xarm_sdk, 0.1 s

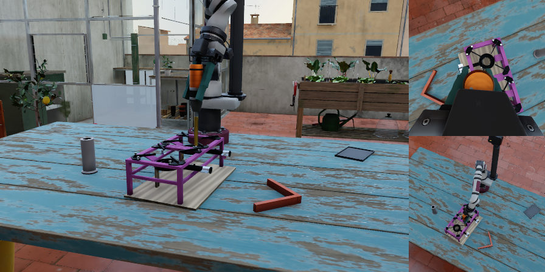R 513 90 256, 38 -21 -90, -48 -88 0, 35. Camera 1343 339 364, -94 -25 -24, -26 97 1
arm.set_servo_cartesian([513.2, 89.7, 255.7, 179.8, -25.8, -28.9])
arm.set_gripper_position(367)

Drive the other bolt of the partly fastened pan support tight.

arm.set_servo_cartesian([510.2, 91.8, 254.7, 179.8, -25.8, -28.9])
arm.set_gripper_position(1)
